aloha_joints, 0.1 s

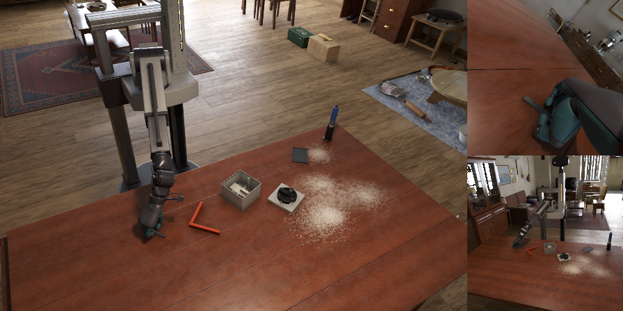R joints 15 70 153 -33 -46 59, 700 -240 765, 0 0 -100, 56 -83 0, 6, tips 17 30 104, 18 65 105, 6 37 87, -9 32 78, -18 32 70. Torso joints 678. Base. Camera 1565 -387 1919, -65 37 -66, 47 88 3
[0.265, 1.230, 0.153, -0.579, -0.803, 1.027, 0.06, 0.017, 0.030, 0.104, 0.018, 0.065, 0.105, 0.006, 0.037, 0.087, -0.009, 0.032, 0.078, -0.018, 0.032, 0.070, 0.678, 0.000, 0.000, 0.000]

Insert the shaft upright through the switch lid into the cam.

[0.264, 1.224, 0.155, -0.587, -0.803, 1.043, 0.06, 0.017, 0.030, 0.104, 0.018, 0.066, 0.105, 0.006, 0.036, 0.087, -0.009, 0.032, 0.077, -0.018, 0.032, 0.071, 0.678, 0.000, 0.000, 0.000]
